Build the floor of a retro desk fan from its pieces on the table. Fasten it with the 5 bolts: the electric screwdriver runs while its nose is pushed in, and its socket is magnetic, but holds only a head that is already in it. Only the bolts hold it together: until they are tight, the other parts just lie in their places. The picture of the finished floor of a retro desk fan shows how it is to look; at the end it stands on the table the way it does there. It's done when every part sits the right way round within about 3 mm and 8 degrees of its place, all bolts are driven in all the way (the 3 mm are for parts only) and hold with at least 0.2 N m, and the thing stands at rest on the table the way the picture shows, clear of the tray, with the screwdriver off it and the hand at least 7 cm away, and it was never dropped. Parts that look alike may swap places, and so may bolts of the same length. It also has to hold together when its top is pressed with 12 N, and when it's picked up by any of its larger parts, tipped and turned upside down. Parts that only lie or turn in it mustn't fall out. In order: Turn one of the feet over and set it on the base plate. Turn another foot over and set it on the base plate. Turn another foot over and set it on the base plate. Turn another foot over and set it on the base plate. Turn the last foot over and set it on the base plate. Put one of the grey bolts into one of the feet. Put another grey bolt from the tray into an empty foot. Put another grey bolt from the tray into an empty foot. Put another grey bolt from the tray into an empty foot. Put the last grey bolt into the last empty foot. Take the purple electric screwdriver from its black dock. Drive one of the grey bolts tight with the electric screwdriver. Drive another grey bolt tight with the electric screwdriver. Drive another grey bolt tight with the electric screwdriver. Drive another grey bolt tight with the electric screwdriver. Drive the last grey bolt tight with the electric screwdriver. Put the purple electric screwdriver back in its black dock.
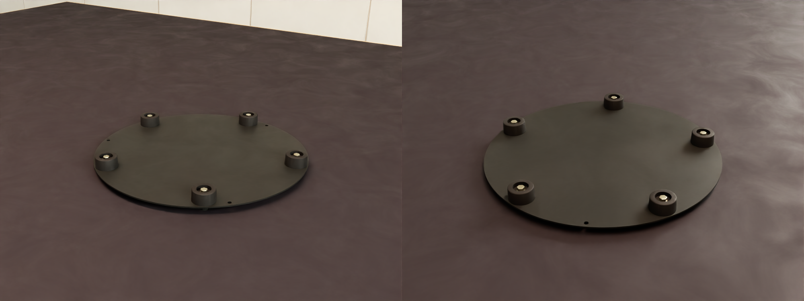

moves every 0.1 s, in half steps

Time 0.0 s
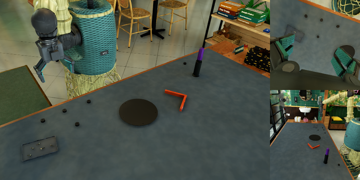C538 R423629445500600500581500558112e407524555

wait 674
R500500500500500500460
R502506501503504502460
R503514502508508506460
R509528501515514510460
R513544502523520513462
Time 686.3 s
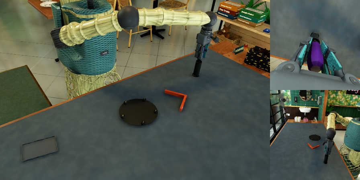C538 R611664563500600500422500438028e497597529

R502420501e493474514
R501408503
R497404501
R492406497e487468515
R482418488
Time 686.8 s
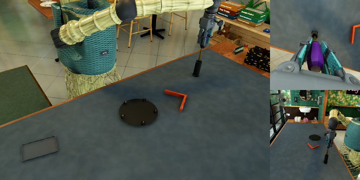C538 R610639563500600500422500438028e494588534

R466442475
R449464465
R430486453e436470430
R417502444
R413512443
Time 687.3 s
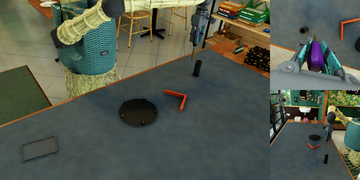C538 R593634551501600500422500438028e479579520

R412514445e420482422
R414516444
R412518441
R411516442e417494434
R411514442
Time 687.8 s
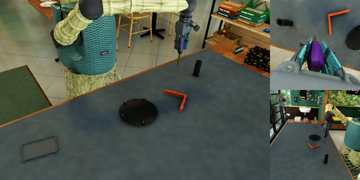C538 R569639536501600500422501438028e457574500

R412516441
R414518442e416504446
R414520442
R415524440
R416520443e415510454
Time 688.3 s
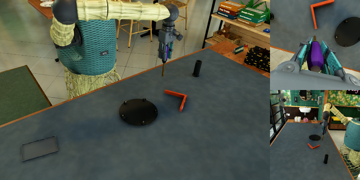C538 R545645519500600500422500438028e433575485

R416518443
R414520442e410516461
R413520443
R412520441
R414520442e406524470
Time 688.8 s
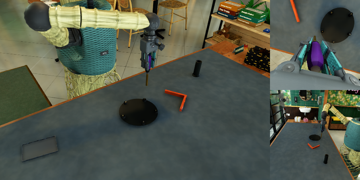C538 R521651503501600500422500438028e407579475

R414524444
R416524446
R418522447e411530481
R426524450
R442526458
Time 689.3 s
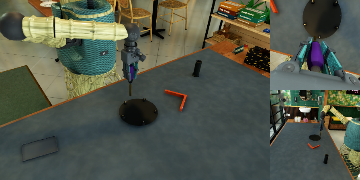C538 R499658488500600500422501438028e382587469

R460522473
R478514485
R492506494
R497502498
hold
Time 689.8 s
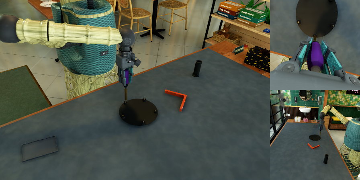C538 R494661485500600500422500438028e376590468

hold
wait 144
R502502501
R502506501499500502500
R502510501
R501510503
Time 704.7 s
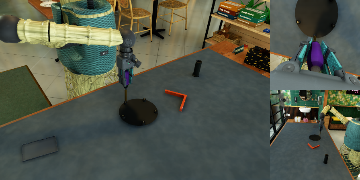C538 R494663485499600500422499438028e377590468

R499508502
R500506500
R500508500
R499510502
hold
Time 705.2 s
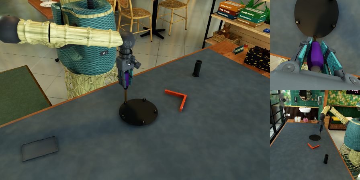C538 R494665485500600499422499438028e377590468

hold
R500506500
hold
R500506500
R500508500
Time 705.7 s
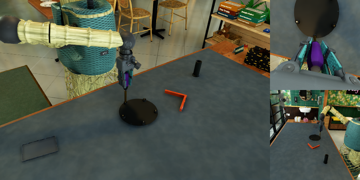C538 R494666485499600500422499438028e377591468

hold
hold
R502506501
hold
R500508500
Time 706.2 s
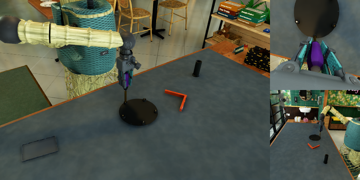C538 R494666486499600500422499438028e377590468

hold
hold
hold
hold
R502508501
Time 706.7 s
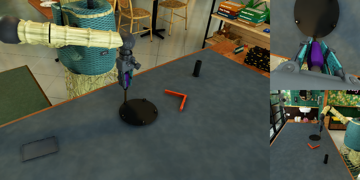C538 R494666485499600500422499438028e377591468

hold
hold
hold
R500508500
hold
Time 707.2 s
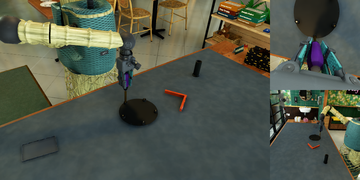C538 R494666486499600499422499438028e377591468

hold
hold
R500508500
hold
hold
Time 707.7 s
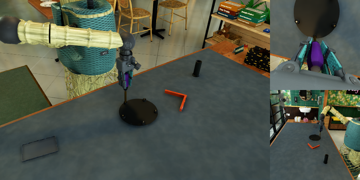C538 R494667486499600500422499438028e377591468

hold
hold
R500508500
hold
hold
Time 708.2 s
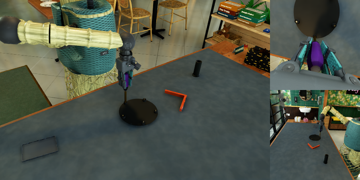C538 R494667486499600500422499438028e377591468

R502508501
hold
hold
R500508500
hold
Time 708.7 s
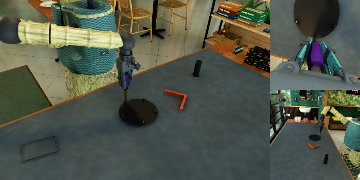C538 R494667486499600499422499438028e377591468

hold
hold
hold
R500508500
hold
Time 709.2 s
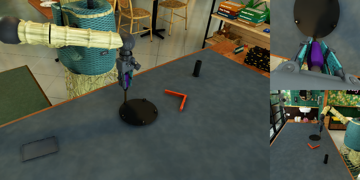C538 R494667486499600499422499438028e377591468

hold
hold
R502508501
hold
R500508500
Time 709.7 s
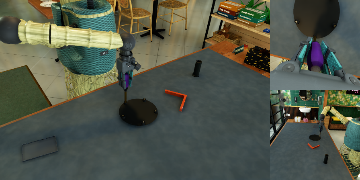C538 R494667486499600499422499438028e378591468

R500508500
hold
hold
hold
R500508500
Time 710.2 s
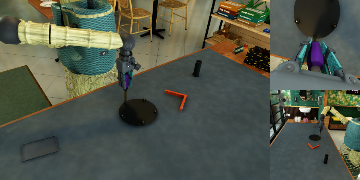C538 R494667486499600499422499438028e377591468

hold
hold
hold
Re590212716
hold
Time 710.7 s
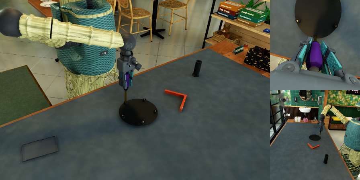C538 R495668487498600499424497436028e380584471

hold
R491504484
R489496478509508494500
R495490482507504497500
R501496481510502500500
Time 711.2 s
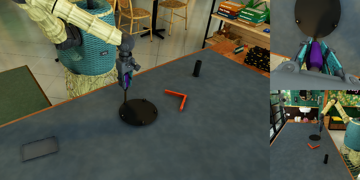C538 R494667484499600504421502438028e387556493

R501496477516500501500
R498498467524500497500
R495502458529502496500
R496506456532502495500
R498508460529500496500
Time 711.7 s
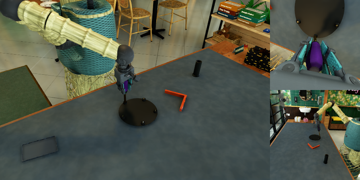C538 R493667476500596529421518441028e382570481

R499508466527500496500
R500506471522500496500
R501504481517502497500
R500498490510502500500
R501488496503500499500
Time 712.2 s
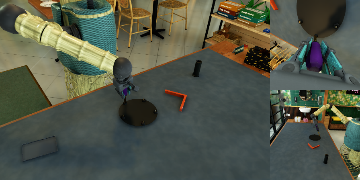C538 R493668469503589546421530446028e381581473

R502482497497498501500
R499482494493498500500
R498482492488498499500
R498476484480496501500
R501472477470494501500
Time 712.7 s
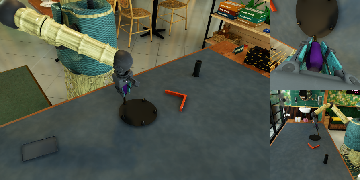C538 R493663465501594535423523441028e381576476

R500474471460494502500
R497480469456496501500
R497490472460498502500
R499500480470498501500
R501504488482498502500
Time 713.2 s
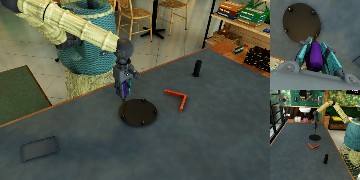C538 R492661458499600503425501434028e383564486

R499504494490500500500
hold
hold
hold
hold
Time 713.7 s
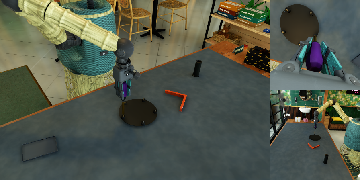C538 R492661458499600500425499434028e383563487

hold
hold
hold
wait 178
R498502499503500499500
R497506498
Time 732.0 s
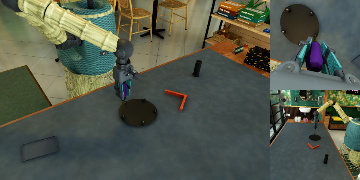C538 R492662458499600501425500434028e383563486

R499510497503500499500
R500508500
R500508500
R500508500
R500508500
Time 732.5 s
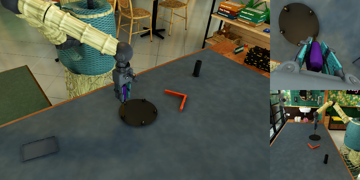C538 R492665457499600502425501434028e383565485

R502508501
R499510502
hold
hold
R500508500
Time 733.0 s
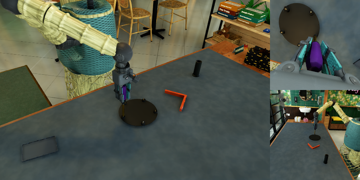C538 R492665457500600502425502434028e383565485

hold
hold
R500508500
hold
hold
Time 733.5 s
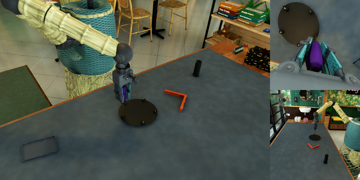C538 R492666457499600502425501434028e383565485

R500508500
hold
R500508500
hold
R502510501
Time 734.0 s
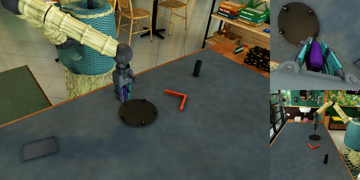C538 R492666457499600502425501434028e384565485

hold
hold
hold
R500508500
hold
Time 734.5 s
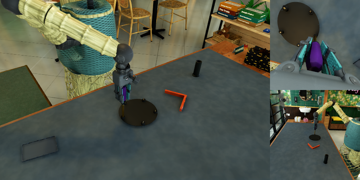C538 R492667457499600502425501434028e384565485

R500510500
hold
hold
hold
hold
